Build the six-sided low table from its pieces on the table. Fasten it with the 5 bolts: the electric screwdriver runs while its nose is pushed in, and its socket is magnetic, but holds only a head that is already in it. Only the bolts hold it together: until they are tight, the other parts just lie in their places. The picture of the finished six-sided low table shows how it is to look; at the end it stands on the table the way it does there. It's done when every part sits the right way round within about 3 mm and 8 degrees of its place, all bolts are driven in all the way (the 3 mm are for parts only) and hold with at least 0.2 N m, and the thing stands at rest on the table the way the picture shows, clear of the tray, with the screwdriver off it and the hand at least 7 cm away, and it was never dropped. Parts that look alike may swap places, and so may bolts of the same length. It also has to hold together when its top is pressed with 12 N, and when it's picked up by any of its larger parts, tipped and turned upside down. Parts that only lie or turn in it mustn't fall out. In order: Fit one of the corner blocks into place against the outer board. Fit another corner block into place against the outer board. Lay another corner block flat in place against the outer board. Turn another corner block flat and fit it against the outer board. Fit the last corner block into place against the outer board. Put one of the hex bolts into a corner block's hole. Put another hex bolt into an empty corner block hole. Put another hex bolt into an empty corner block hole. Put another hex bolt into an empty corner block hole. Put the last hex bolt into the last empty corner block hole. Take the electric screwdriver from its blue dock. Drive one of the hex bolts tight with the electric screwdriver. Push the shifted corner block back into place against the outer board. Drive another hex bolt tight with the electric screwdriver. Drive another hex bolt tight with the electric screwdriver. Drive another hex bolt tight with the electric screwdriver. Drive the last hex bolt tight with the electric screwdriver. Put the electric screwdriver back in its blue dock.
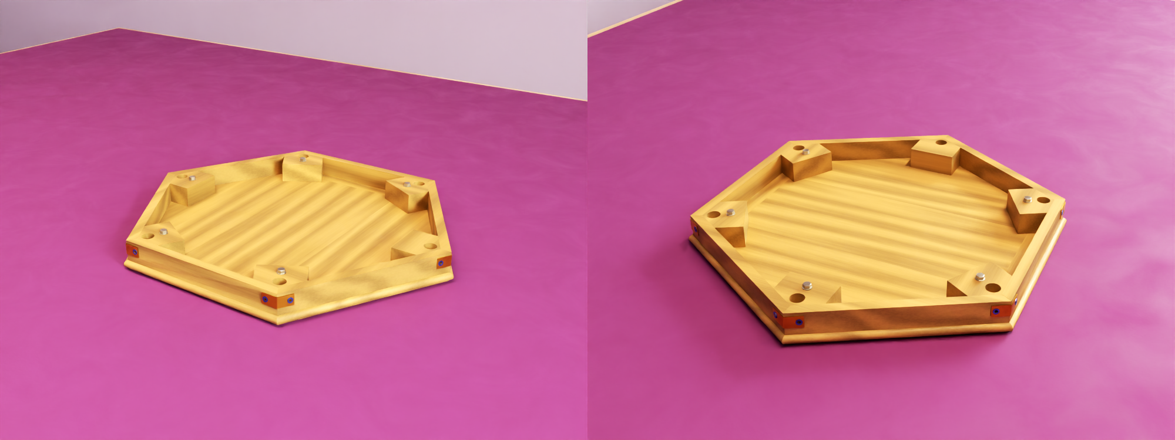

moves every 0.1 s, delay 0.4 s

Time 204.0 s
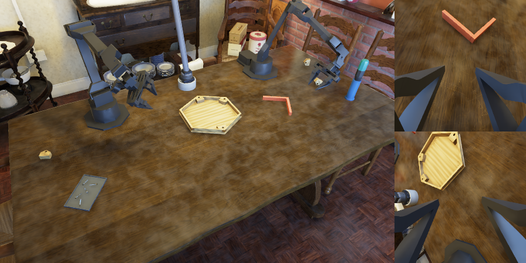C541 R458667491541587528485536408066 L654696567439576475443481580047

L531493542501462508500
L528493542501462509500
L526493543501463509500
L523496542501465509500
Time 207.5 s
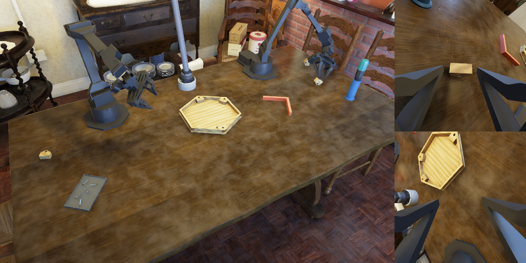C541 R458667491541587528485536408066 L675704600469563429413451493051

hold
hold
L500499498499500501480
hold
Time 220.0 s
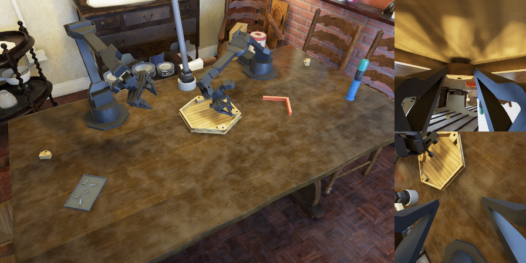C541 R458667491541587528485536408066 L547704522573568490512501599039

hold
hold
hold
hold
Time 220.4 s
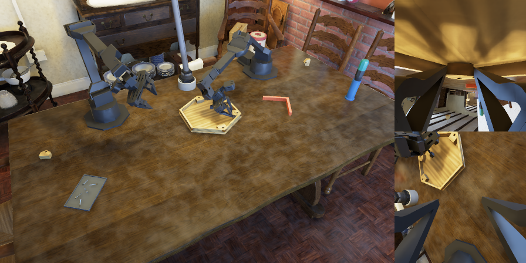C541 R458667491541587528485536408066 L547705522572568490512502599039

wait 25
L502496497499500500514
L501493497498500501511
L501491496
hold
L500490497
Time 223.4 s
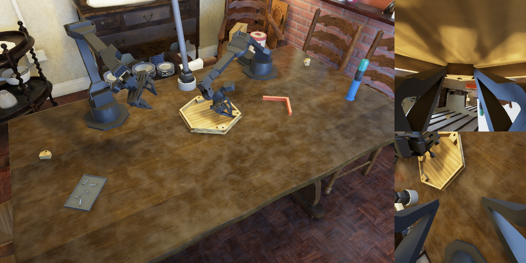C541 R458667491541587528485536408066 L547705522573568490513501599039

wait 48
L500490497497500502500
hold
hold
hold
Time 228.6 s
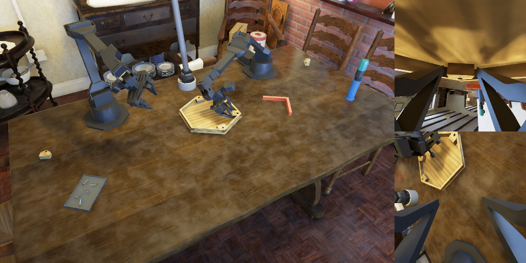C541 R458667491541587528485536408066 L547705522573568490512501599050

hold
L499487497
hold
hold
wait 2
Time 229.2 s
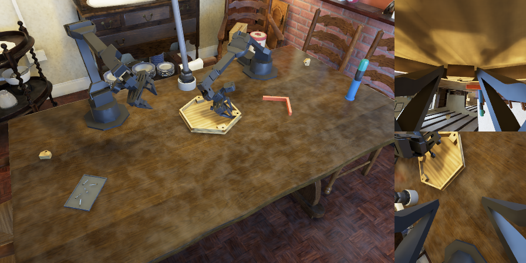C541 R458667491541587528485536408066 L547706522573568490513501599050

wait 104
L498482496
L496472495496500503500
L495463495495500503500
L494457495
L495452495494499503500
L497446496494498504500
L507445496495498504500
L524448496499498504500
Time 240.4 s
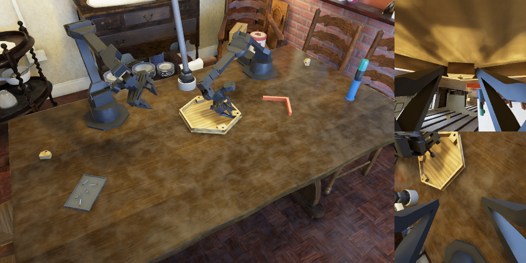C541 R458667491541587528485536408066 L547704522573568490512501599050

L545451496502497504500
L562454499505496503500
L570455502506496503500
L571455506507496503500
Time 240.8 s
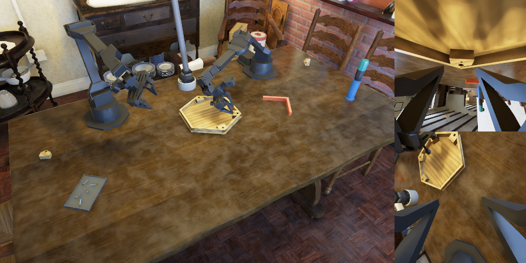C541 R458667491541587528485536408066 L548696522573568491511501599050

L570456510507497504500
L570458514507496504500
L571461519507496505500
L572465524507496505500
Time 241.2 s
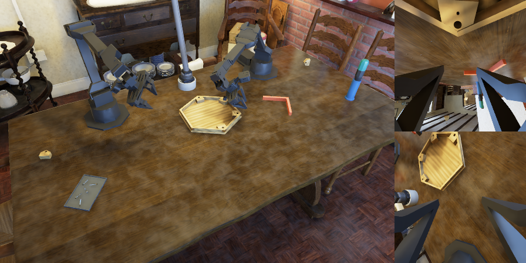C541 R458667491541587528485536408066 L567689522573569502508489599050

L572467527507495505500
L571468528507495505500
L570470529507494506500
L570473530507493507500
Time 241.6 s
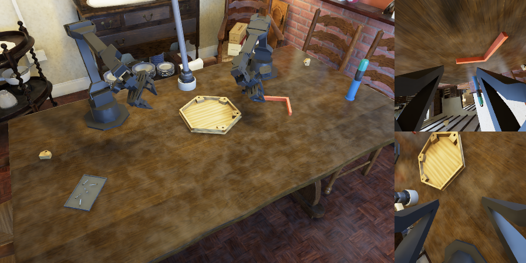C541 R458667491541587528485536408066 L588683527571569513505477597050

L570476532507493508500
L569479534507492508500
L567480536507492509500
L566479539507491509500
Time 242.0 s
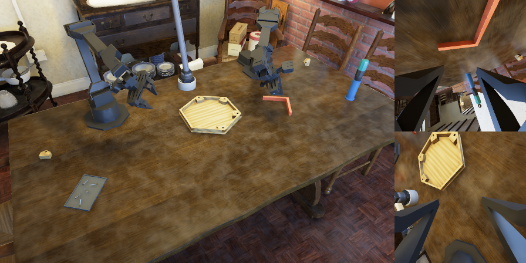C541 R458667491541587528485536408066 L609678536566570526501464593050

L565480542507491510500
L564481545506490510500
L561482549506490511500
L557482552505490511500
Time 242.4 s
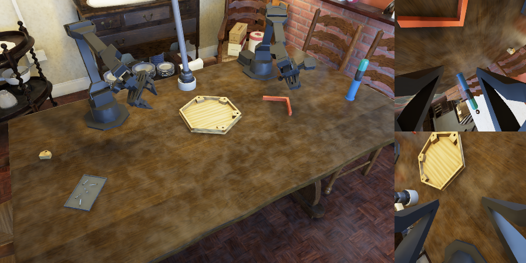C541 R458667491541587528485536408066 L629676546557572540498453588050

L553482556504490512500
L550483560504490512500
L546484564503490513500
L542485567502490513500
